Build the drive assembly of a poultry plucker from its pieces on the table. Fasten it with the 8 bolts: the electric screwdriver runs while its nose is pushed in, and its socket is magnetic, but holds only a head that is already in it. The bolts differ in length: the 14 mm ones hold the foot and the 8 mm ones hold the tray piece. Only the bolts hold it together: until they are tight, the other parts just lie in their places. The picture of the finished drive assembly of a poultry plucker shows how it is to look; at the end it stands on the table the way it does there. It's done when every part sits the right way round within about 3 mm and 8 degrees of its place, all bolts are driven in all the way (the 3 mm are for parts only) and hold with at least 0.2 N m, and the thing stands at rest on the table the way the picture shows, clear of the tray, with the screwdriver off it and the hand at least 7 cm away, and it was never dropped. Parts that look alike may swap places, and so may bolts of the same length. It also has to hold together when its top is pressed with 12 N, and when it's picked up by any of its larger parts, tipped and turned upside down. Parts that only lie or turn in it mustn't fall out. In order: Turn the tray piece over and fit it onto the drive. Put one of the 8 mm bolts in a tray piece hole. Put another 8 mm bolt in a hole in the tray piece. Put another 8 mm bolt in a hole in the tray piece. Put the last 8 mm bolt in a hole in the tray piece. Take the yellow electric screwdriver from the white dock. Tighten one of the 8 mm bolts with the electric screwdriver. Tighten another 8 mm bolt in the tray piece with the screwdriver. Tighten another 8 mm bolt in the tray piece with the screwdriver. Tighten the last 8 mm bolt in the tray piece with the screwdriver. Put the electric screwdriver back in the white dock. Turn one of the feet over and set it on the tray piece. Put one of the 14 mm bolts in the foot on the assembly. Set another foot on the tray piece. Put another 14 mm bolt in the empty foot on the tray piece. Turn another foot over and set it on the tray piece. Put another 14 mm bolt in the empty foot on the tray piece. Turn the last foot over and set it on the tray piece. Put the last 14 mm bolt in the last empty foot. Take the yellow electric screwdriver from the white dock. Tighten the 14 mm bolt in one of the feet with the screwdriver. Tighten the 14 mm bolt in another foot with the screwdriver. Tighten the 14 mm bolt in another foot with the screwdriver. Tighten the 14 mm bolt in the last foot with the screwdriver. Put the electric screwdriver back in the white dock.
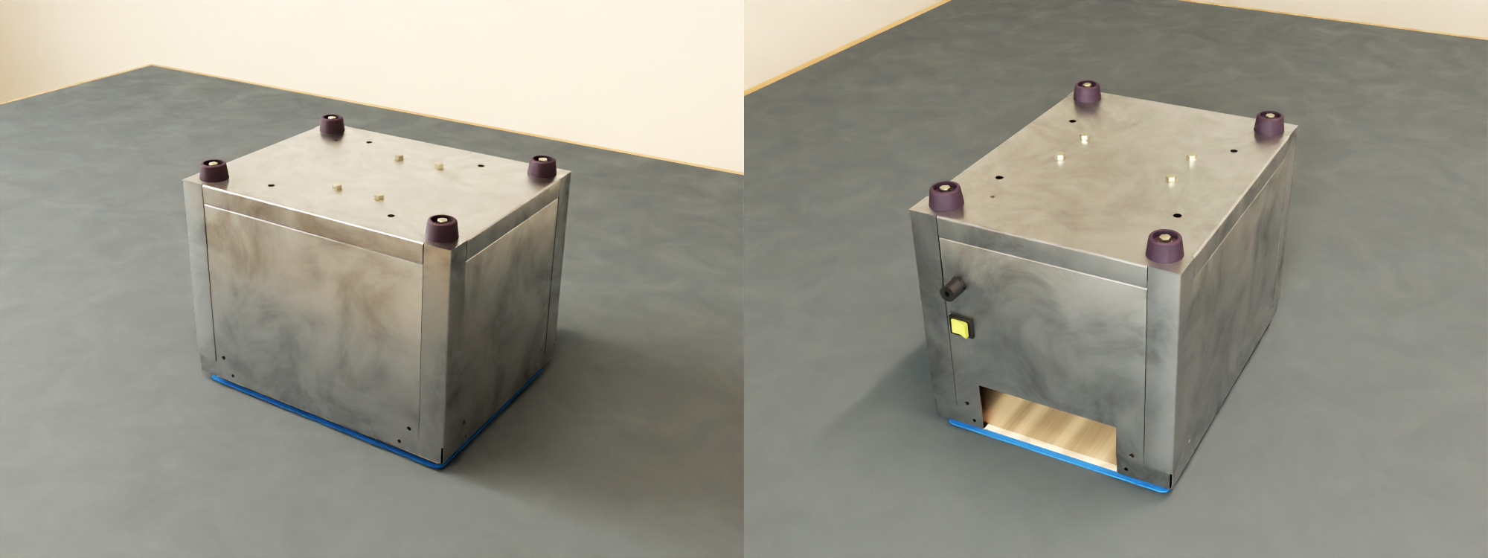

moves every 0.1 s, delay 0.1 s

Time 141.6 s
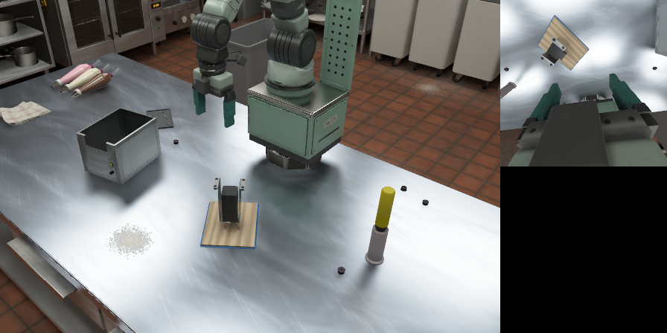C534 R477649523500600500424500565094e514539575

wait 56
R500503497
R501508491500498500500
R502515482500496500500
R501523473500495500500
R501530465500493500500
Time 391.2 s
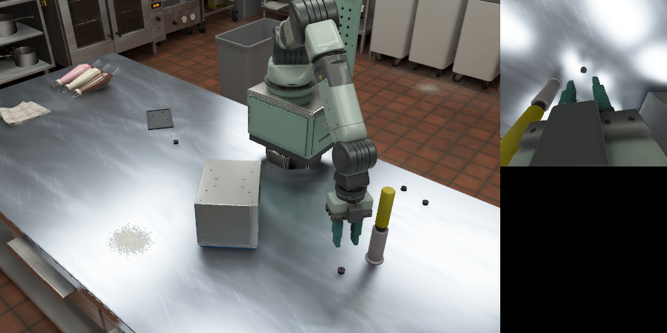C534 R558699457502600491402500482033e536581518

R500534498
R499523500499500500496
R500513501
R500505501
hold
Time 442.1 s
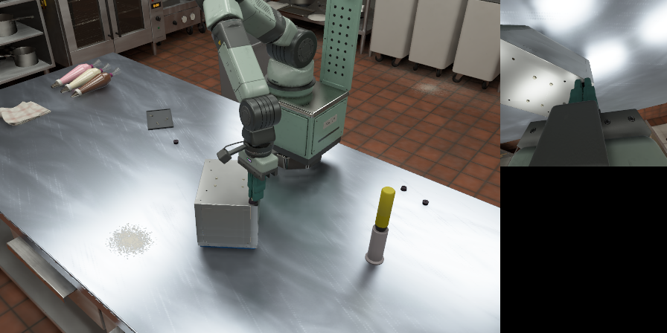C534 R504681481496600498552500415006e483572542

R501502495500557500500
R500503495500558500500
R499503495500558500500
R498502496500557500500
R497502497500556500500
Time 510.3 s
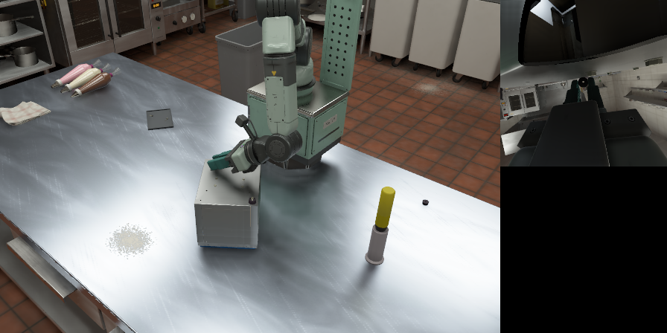C534 R475680518421549537458500409018e516575524

hold
hold
hold
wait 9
R500500500498500496500
R499500500494500488500
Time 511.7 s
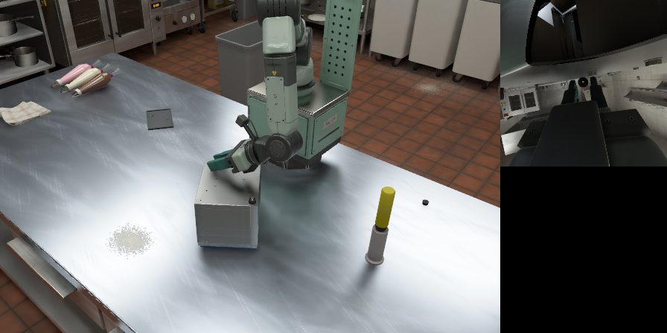C534 R475680518421549537458500409026e517575524

R499499500490500479500
R500499500487500471500
R500499501484500466500
R501499501484500465500
R501500501484500465500
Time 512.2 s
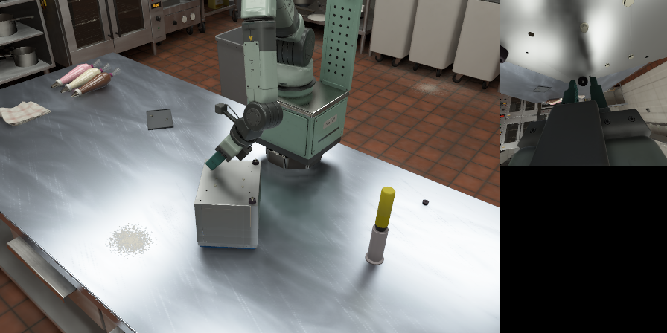C534 R475680518448582524458500409026e504559541

R501500501484500466500
R500500500485500468500e451501551
R500500499485500468500e448511548
R500501499485500468500
R500501499484500467500
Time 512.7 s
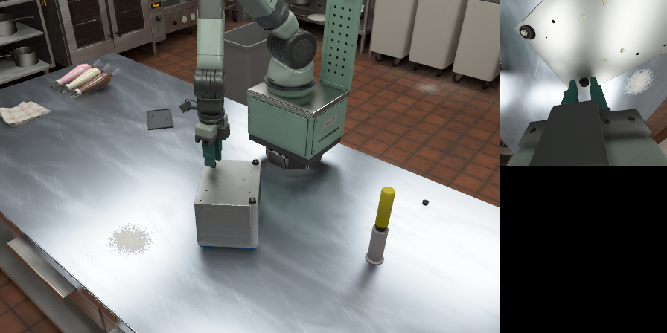C534 R475680518505600499459501409026e481556568

R501500500484501465500
R501500500483501464500
R501500500482500463500
R501500500482500463500
R501500500482500464500
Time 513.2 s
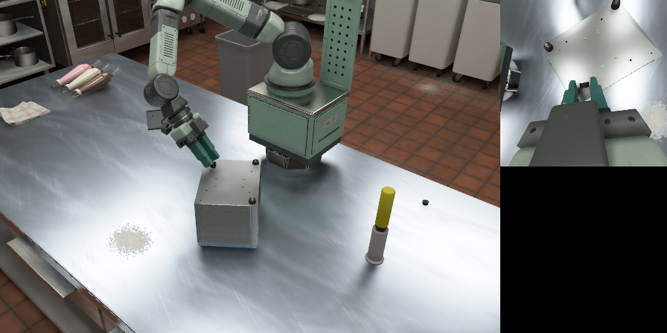C534 R475679518566568470459500409026e445595602

R501500499484500466500
R500502500487500472500
R500503500491500481500
R501502500496500490500
hold
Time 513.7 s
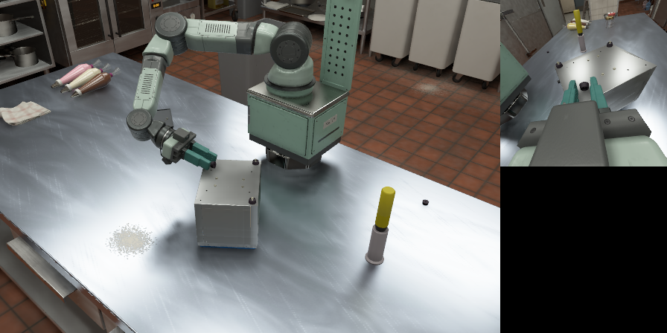C534 R475680518588522459458500409026e440625609

R501500500500500499474
R500500500
hold
hold
hold
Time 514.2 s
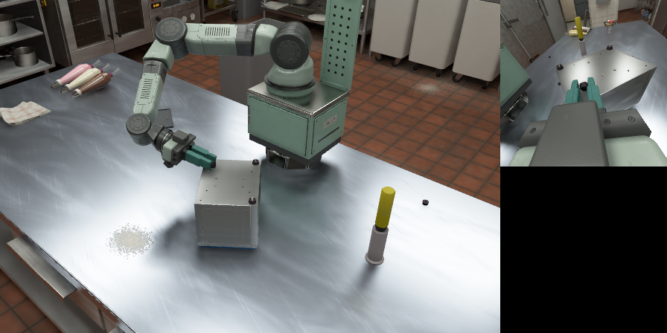C534 R475680518589521459458500409016e440625609

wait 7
R500495500500500501500
R500489500501500503500
R499485501505501511500
R499485503510503520500
R499489504514504527500
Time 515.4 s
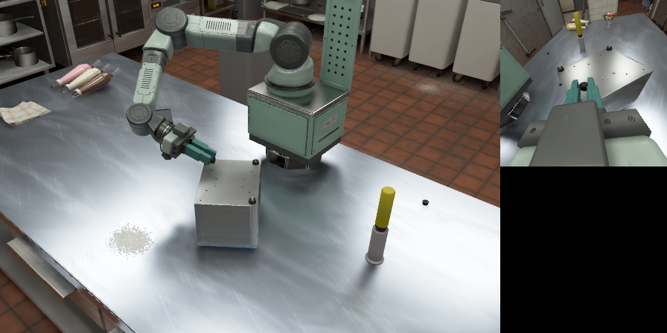C534 R475675518585533459457500410016e441618610

R499495505516505530500
R499498505518505532500
R499501505518505531500
R499502504518505529500
R499502504518505529500
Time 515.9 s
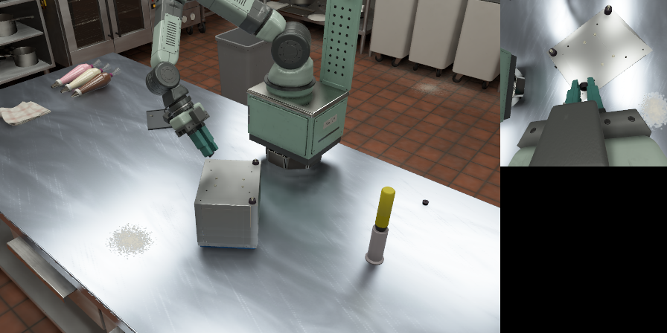C534 R475674521549582471449500414016e454576601

R498502504518504528500
R498501504518504526500
R499502504518504524500
R499503504517504523500
R498505503516504522500
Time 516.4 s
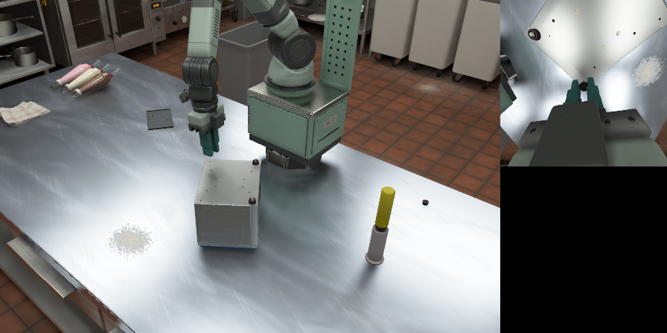C534 R474675523503600499442501419016e483552573

R498507503515504520500
R498510502513503516500
R498514500508502510500
R499513500504501505500
R500508501
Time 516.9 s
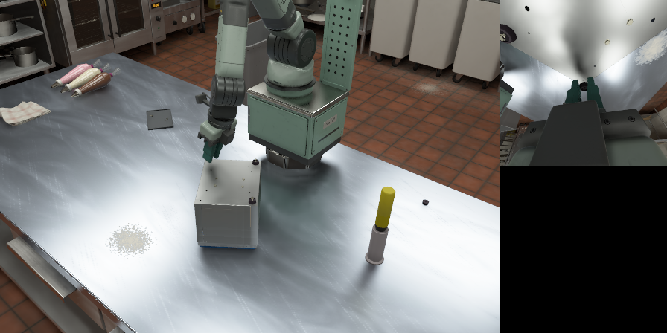C534 R473680523476595519437500422016e498553553

R501504501
R501503501
R500503500
R500503500
R500502500
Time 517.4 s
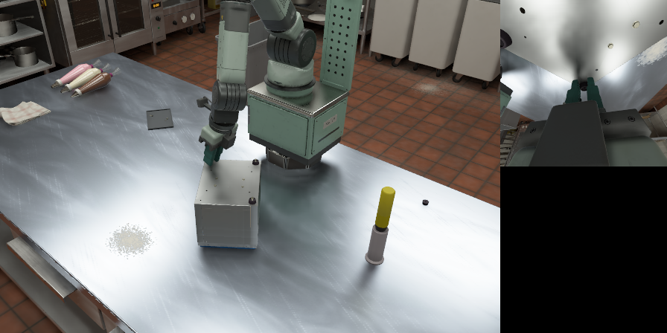C534 R473682524475595520437500422016e498555550

hold
hold
hold
hold
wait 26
R500500500500500500515
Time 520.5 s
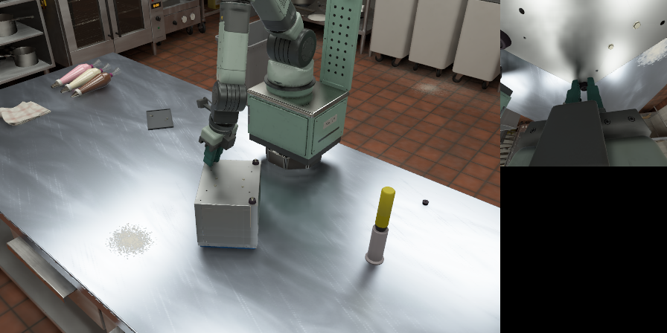C534 R473682524475595520437500422016e498555550

R500500500500500500509
hold
hold
R499496500
R498489501
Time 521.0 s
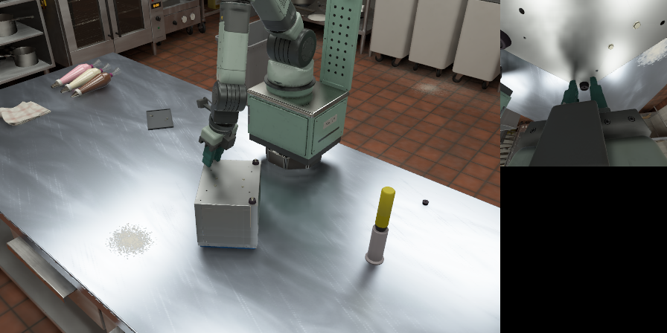C534 R473682524475595520438500422025e498555551

R491486507499503499500
R481489517498507497500
R472495525497511496503
R467502530496513496500
R465506532496513496497
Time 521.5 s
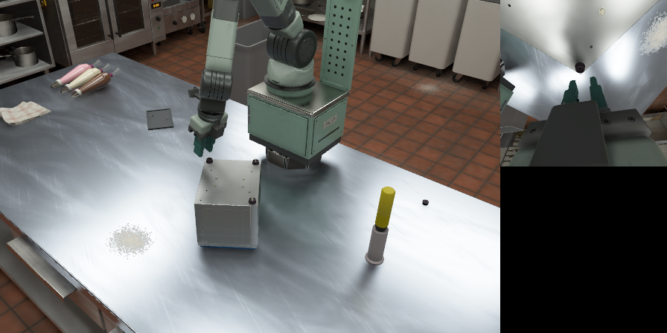C534 R464678531481596519429500430028e492552561

R462509534495513496500
R461509533495513497493
R462509533495514497500
R464510534495514497500
R465512538495514497500
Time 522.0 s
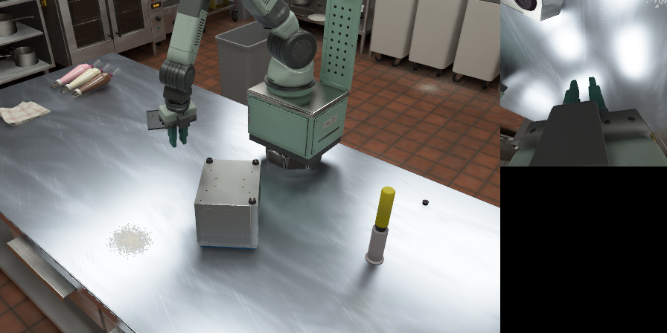C534 R446682547491599514415500447021e480555571

R470511539495513498500
R474510541494514498500
R477510542494514498497
R478511543494514499507
R480513545494514499500
